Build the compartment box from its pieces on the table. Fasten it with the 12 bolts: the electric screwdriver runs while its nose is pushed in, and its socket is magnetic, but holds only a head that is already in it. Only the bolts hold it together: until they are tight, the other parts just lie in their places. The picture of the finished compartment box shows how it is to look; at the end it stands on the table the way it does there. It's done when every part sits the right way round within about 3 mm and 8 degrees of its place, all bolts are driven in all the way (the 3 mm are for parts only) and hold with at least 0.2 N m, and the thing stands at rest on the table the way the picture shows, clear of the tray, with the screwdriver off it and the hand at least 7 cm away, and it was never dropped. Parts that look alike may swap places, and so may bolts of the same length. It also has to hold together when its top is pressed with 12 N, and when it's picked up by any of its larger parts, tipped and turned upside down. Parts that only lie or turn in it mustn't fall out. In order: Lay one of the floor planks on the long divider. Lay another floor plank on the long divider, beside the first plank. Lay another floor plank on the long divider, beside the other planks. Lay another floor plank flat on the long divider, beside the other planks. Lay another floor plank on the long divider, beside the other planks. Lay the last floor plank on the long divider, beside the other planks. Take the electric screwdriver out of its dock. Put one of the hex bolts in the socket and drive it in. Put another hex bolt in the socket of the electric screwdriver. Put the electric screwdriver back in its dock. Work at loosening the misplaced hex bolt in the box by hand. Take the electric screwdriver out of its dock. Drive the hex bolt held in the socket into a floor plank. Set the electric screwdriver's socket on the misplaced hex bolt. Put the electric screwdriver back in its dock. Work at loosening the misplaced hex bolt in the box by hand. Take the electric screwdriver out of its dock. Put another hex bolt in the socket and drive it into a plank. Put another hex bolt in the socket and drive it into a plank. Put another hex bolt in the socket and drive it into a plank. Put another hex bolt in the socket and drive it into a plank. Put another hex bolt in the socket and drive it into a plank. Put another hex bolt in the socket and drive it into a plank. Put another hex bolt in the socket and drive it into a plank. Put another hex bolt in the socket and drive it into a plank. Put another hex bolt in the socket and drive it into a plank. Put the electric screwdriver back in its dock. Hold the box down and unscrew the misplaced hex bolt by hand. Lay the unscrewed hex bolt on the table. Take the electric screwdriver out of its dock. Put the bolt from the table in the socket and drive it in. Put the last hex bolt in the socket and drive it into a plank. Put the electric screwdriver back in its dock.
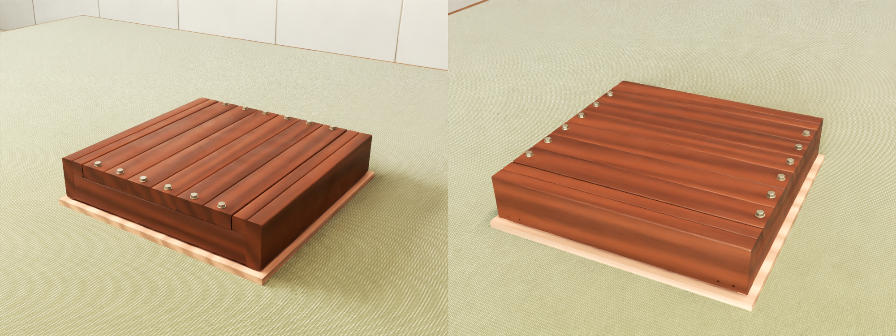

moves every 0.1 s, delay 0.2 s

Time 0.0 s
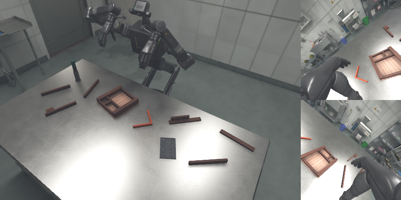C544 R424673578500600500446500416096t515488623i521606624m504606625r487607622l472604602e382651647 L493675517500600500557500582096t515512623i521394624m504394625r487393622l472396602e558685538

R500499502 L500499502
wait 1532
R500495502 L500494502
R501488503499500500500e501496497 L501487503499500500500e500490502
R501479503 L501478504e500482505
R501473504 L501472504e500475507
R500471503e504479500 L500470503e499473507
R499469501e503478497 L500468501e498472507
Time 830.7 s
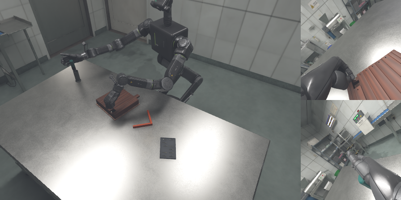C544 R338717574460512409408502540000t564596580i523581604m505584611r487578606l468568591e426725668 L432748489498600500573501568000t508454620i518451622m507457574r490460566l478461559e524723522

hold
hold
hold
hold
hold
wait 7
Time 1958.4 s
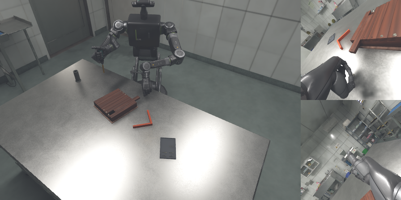C544 R411690555519500402402494481000t565595580i522545571m505544572r489541571l471546572e382741644 L489766543500600500491500600000t518460606i520448608m507456565r490458557l478458552e555718607

hold
hold
hold
hold
Lt500497499
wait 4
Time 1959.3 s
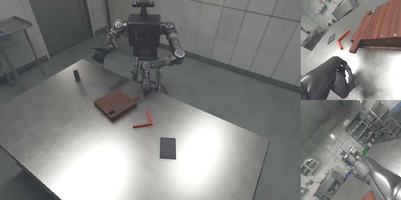C544 R411690555519500402402494481000t565595580i522545571m505544572r489541571l471546572e382741644 L489766543500600500491500600000t518460606i520448608m507456565r490458557l478458552e555718607

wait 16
R500497498501500498500 L500493501
R499495494501500496500 L500484501
R499493491501499495500 L500476501
R500494490501499495500 L501472501
R500494489502499494500 L501470501
R500494487502500493500 L500469501500500502500t501497499
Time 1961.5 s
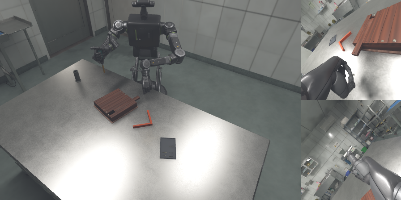C544 R411689552520500402402500480000t565595580i522545571m505544572r489541571l471546572e383741642 L488760543500600500491500600000t518460606i520448608m507456565r490458557l478458552e555716606

R500494485502500492500 L497472500501500504500e500487497
R500494484502499491500 L494477500501500507500
R500494484502499491500e508492488 L490482499502499510500
R499493483502499491500 L487488499502499513500
R499494482502499491500 L484491498502500515500
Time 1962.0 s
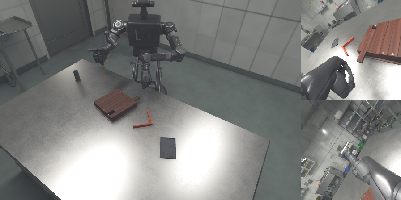C544 R411687544521500402403515480000t565595580i522545571m505544571r489541571l471546572e389739636 L486747542493600501491498600000t518460606i520448608m507456565r490458557l478458552e556710605

R499496482502499490500 L484494498502500516500
R500496482502499490500 L484493498502500516500
R500495482503499490500 L484494499502500516500
R500496482503499490500e509490488 L483493499502500517500
R501497481502499490500 L483494498502500517500
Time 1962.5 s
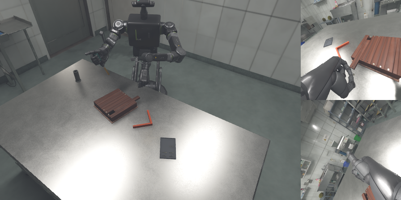C544 R410685534522499403408532479000t565595580i522545571m505544571r489541571l471546572e394735630 L477743541467594505492492599000t518460606i520448608m507456565r490458557l478458552e556713605

R501498481502499491500 L484495498502499516500
R501498482502499491500 L484495498502499516500e498509502
R501499483502499490500 L484495498502500516500
R501499483502499490500 L484495498502500517500
R502499484502499491500 L483496499503500517500
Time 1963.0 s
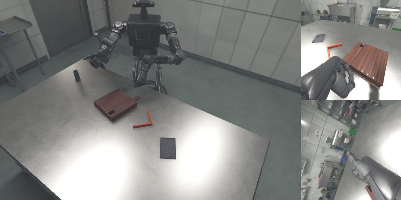C544 R411684525524498403414546478000t565595580i522545571m505544571r489541571l471546572e400730624 L468741540443582508494487599000t518460606i520448608m507456565r490458557l478458552e555719607

R502499485503499492500 L484496499502500516500i500504498
R502499486502499493500 L485496499502500514500
R502499488502499493500e505490494 L487496499502499512500
R502500490502500494500 L490496500501499510500
R502499493501500496500 L493496501500500507500
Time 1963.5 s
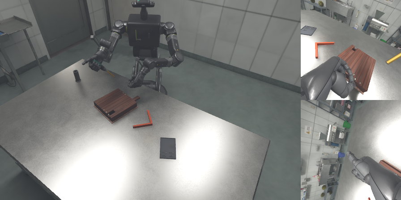C544 R411685516526498403423560478000t565595580i522545571m505544571r489541571l471546572e405726620 L458738538423563511499482598000t518460606i519448608m507456564r490458557l478458552e552725609

R502499495501500497500 L497498501500500504500
R501499496501500497500 L499498501
R501499497
R501499499501500499500
hold
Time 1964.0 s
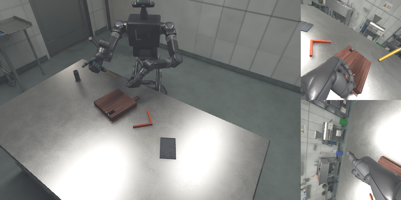C544 R412686511526497403428566479000t565595580i522545571m505544571r489541571l471546572e407723618 L455737538416554511500480598000t518460606i519448608m507456564r490458557l478458552e550728609

hold
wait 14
Li501504497
Lt500497499
hold
hold
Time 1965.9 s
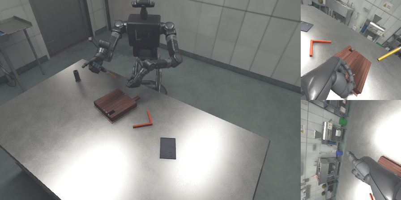C544 R412686511526497403428567479000t565595580i522545571m505544571r489541571l471546572e408723618 L455737538417554511500480598000t518460606i519448608m507456564r490458557l478458552e550728609

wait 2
R503500501
R511511501503500499500 L500498501
R520522501505501500500 L499497501
R525528502507501500500 L498496500
R525525503506501500500e511508502 L498496500
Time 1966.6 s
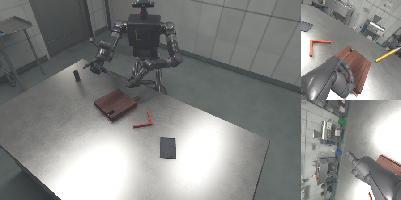C544 R415689511525500403429568481000t565595580i522545571m505544571r489541571l471546572e409723618 L454737538417554511500480598000t518460606i519448608m507456564r490458557l478458552e550728609

R519518503 L499496501
R512510503502500500500 L499496501
hold
hold
R500498501
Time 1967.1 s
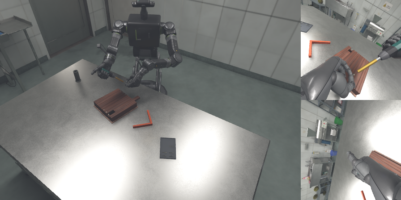C544 R424700512524506403428568486000t565595580i522545571m505544571r489541571l471546572e413728619 L453736537416554511500480598000t518460606i519448608m507456564r490458557l478458552e549727609

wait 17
Lt499498499
hold
hold
hold
hold
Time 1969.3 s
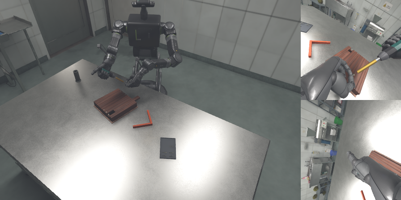C544 R424700511525506403428568486000t565595580i522545571m505544571r489541571l471546572e414728619 L453736537416554511500480598000t518460606i519448608m507456564r490458557l478458552e549727609

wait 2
L500498501
L499496501
L498495501
L498494501
L498494500
L498494500
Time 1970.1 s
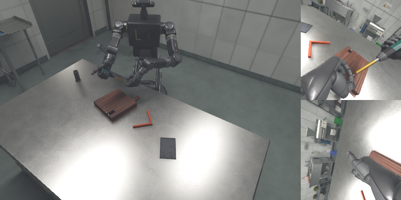C544 R424700511525506403428568486000t565595580i522545571m505544571r489541571l471546572e414728619 L453735537417554511500480598000t518460606i519448608m507456564r490458557l478458552e549726609

hold
L499497501
L500498501
hold
hold
hold
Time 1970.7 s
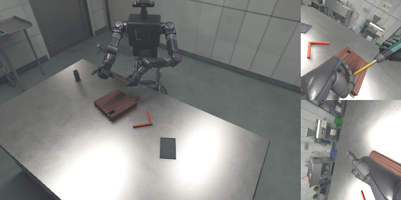C544 R424700511525506403428568486000t565595580i522545571m505544571r489541571l471546572e414728619 L452733537416554511500480598000t518460606i519448608m507456564r490458557l478458552e547725608

hold
L499498501
L497497500
hold
L500497501t500497499
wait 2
L501500502
